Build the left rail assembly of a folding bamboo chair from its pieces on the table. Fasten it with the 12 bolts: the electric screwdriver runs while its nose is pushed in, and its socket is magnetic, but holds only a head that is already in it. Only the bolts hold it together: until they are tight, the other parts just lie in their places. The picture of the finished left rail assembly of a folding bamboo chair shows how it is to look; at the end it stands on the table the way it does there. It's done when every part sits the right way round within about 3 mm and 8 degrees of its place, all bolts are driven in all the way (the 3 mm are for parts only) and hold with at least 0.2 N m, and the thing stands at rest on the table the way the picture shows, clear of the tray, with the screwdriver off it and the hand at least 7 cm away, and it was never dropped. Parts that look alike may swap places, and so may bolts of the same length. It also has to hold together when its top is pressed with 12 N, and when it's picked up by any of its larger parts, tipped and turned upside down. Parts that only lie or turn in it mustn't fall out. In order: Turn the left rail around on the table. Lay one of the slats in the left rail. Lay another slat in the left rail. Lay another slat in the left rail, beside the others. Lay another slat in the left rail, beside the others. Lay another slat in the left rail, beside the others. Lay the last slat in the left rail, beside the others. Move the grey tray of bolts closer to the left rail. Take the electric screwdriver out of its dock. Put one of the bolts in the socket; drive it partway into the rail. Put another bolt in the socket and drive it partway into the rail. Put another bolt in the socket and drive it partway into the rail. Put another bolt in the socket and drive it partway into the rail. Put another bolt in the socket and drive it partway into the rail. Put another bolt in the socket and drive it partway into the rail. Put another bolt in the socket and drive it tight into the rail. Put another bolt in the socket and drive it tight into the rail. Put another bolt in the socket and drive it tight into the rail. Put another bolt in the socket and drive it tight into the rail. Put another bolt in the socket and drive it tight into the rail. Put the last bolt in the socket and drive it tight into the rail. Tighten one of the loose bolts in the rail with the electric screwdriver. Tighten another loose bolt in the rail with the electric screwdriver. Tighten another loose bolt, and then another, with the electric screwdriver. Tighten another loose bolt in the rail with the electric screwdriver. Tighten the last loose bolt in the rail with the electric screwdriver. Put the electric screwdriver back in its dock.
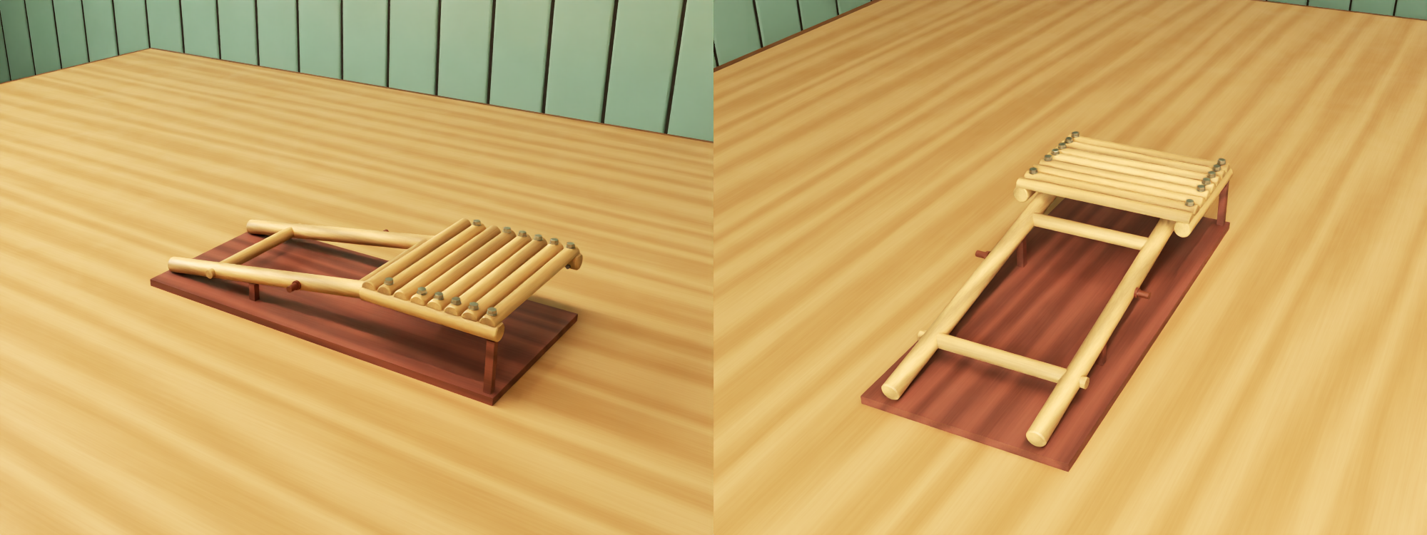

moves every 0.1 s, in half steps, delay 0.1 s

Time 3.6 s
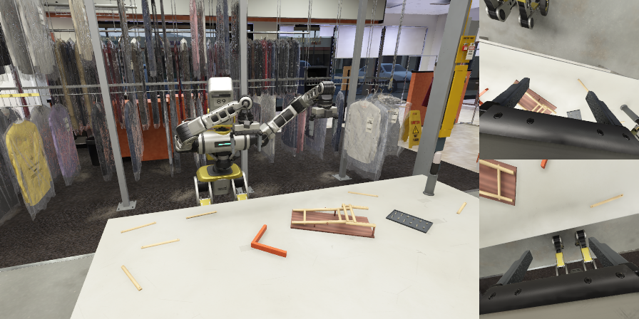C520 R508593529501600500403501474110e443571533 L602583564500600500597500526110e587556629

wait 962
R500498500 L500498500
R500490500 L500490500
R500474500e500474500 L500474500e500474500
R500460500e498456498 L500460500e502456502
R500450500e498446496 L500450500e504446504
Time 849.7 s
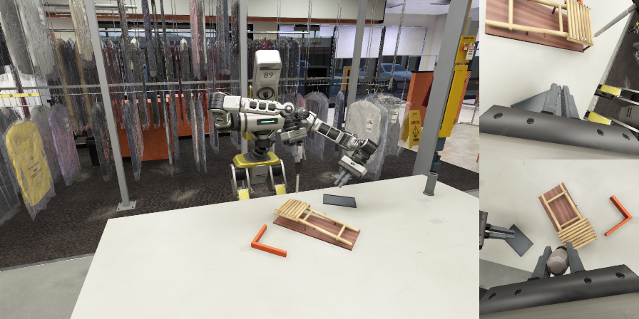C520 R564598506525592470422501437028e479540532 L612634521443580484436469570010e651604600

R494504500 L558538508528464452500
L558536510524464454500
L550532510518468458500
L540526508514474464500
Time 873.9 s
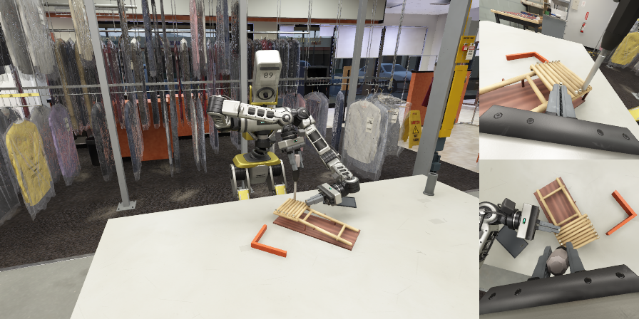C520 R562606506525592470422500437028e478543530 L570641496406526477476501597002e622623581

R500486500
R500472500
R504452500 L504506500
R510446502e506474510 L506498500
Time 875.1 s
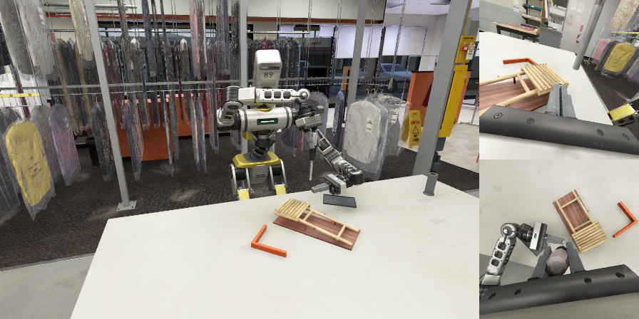C520 R582584513524592470422500437028e496535537 L581633513404515476475500597002e631628599

R512502504 L504490520500502504500
R504500502
hold
hold
hold
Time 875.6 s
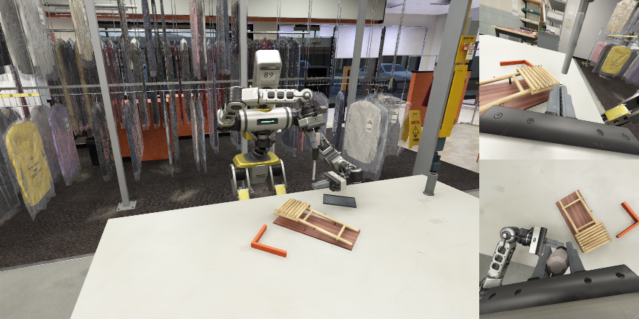C520 R583585514525592470422501437028e498535537 L582631516404513476476500597002e632628601

hold
hold
hold
hold
hold
hold
hold
hold
hold
hold
hold
hold
hold
hold
L500498500
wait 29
R500502500
R500506498
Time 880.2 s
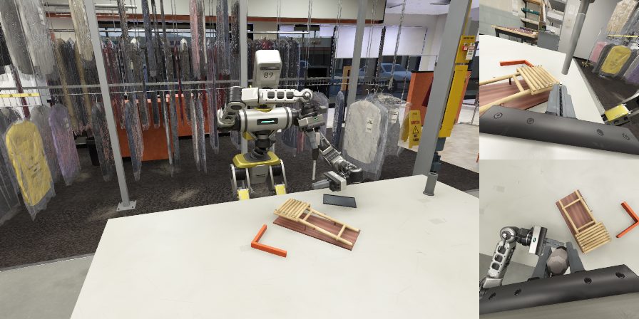C520 R583585514525592470422501437028e498535537 L582631516404513476476500597002e632628601

R500514498
R500520500
R500520502
R500514502
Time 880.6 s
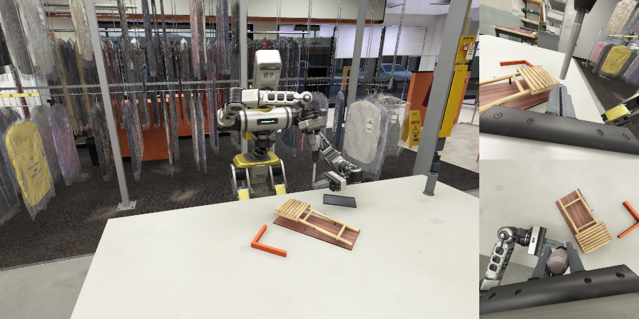C520 R584589513525592470422500437028e498537536 L582631516404513476476500597002e632628601

R500508500
R500508500
R500510500
R500512500
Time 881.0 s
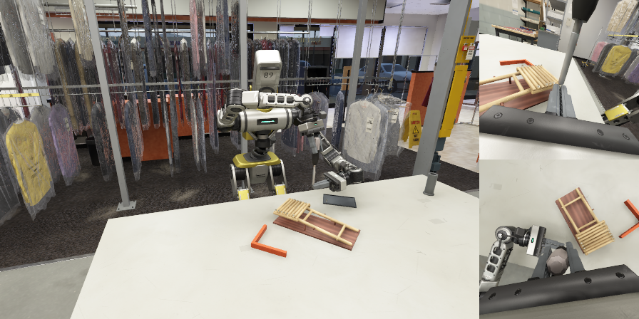C520 R584590513525592470422501437028e498537535 L582632516404514476476500597002e632628601

R500512500
R500512500
R500512500
R500508500
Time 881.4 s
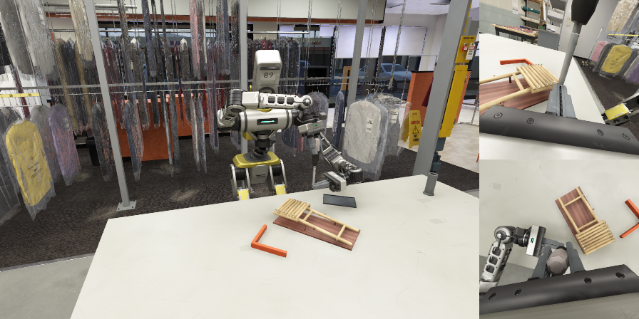C520 R584591513525592470422501437028e498538535 L582632516404514476476500597002e632628601

R500502502
R500496502e502492506
R502492502
R502492502
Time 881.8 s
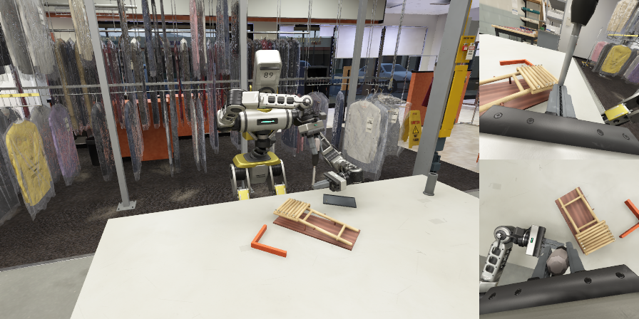C520 R584591513525592470422500437028e498537536 L582631516404514477476500597002e632628601

R502494500
R500496500
hold
hold
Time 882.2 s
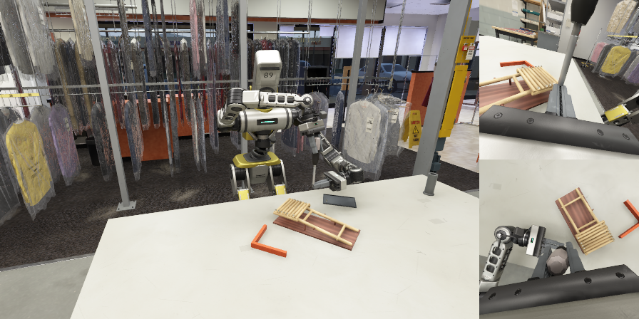C520 R584590513524592470422500437028e499537536 L582631516404513477476500597002e632628601

hold
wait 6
L500504500500500500515
L500504500500500500512
hold
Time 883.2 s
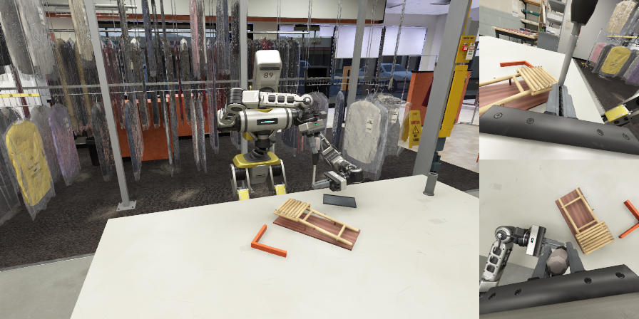C520 R584590513525592470422500437028e498537536 L582631516404513476476500597016e632628601

hold
L502498502
L510498504
L518498506498500498500
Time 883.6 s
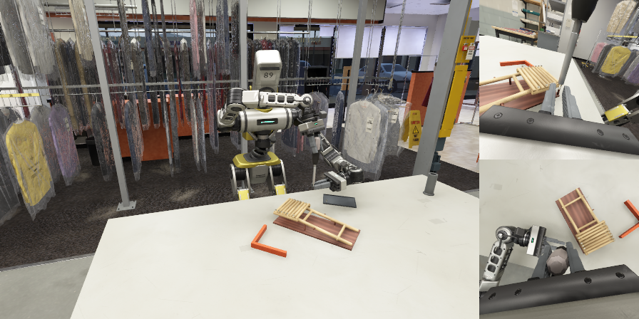C520 R584590513525592470422501437028e498537536 L583631516404513477476500597014e632628601

L526498508494502492500
R494500500 L530498510486504484496
R482502496 L530498510478508476500
R466504492 L524498510470512466500
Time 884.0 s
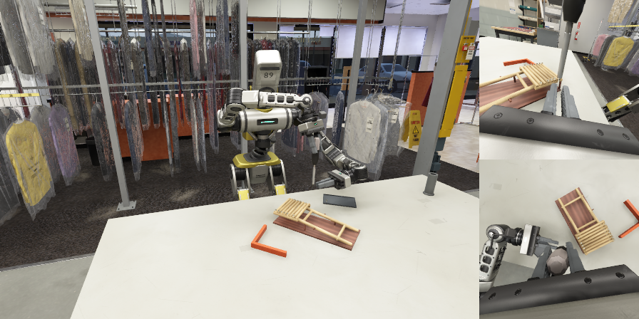C520 R583590513525592470422500437028e498537536 L588631518405520477479509597010e635627602

R446506488 L516500508464514458500
R434512488 L512502508460518454500
R430520488e432502492 L510500508460524454500
R436526488 L510500510462528454500
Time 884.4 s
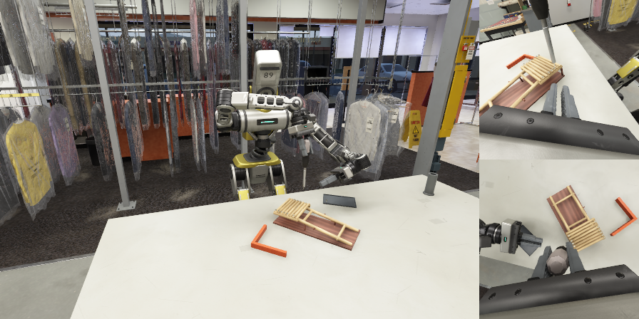C520 R569593510525592470422501437028e483537533 L592631520414547481504543590010e641620601

R448528490 L512500510462530454500
R466526494 L512502510464532454500
R478520496 L512504510468536456500
R488512496 L512510510472538456500
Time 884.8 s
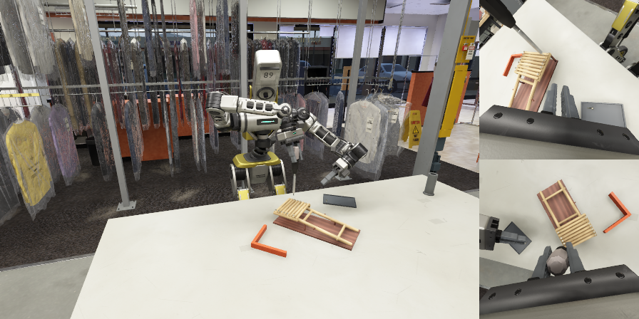C520 R561599508525592470422501437028e476539532 L594631522428568484538557573010e644615600

L512516510474542456500
L514520512476544458500
L514524512480546458500
L514528510484548458500
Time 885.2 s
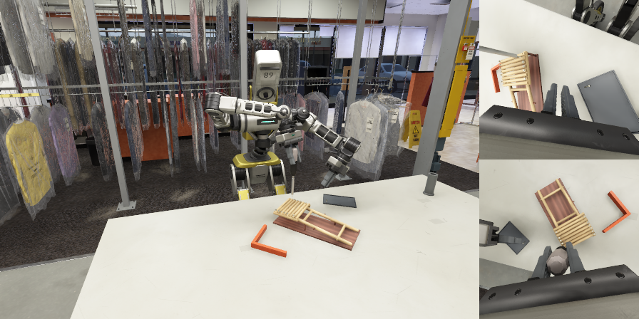C520 R560600508525592470422500437028e475540532 L598636525453588490579547539010e646610595

L514528510488550460500
L514528510490552460500
L514526510494554462500
R498498500 L514524510498550464500e500478478
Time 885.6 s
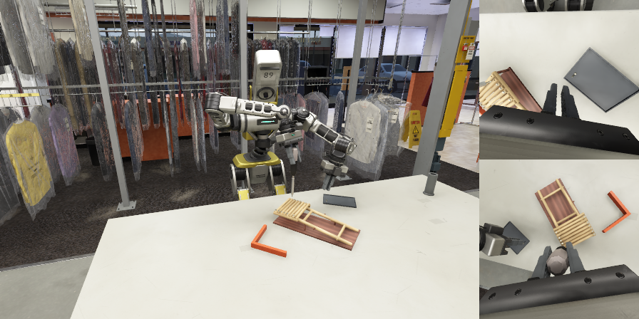C520 R560600508525592470422500437028e475540532 L600641527476597496597524504010e645608592

L514520508498544468500e506466480
L512516506500536476500e506468484
L508512504502524484500
L504508504500514490500
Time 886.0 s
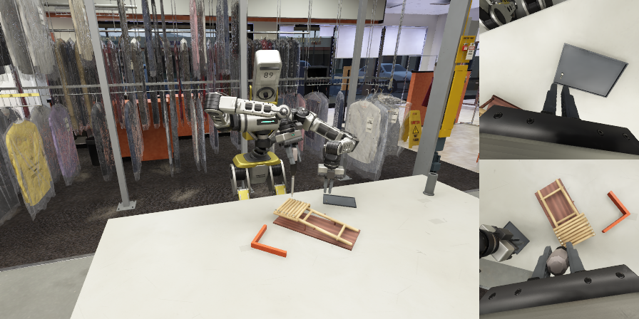C520 R560600508525592470422500437028e475540532 L603645528497600499596503474010e646602587

hold
hold
hold
hold
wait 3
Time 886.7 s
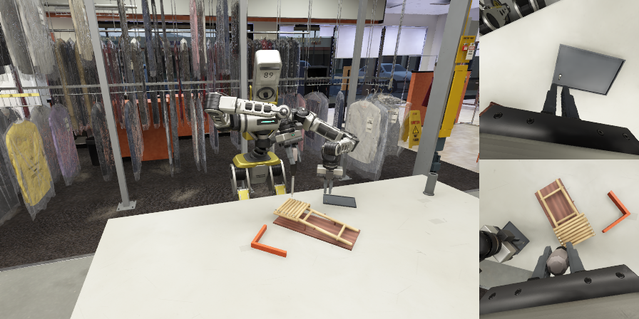C520 R560600508525592470422501437028e475540532 L603646528500600499595500470010e645601587

hold
hold
hold
hold
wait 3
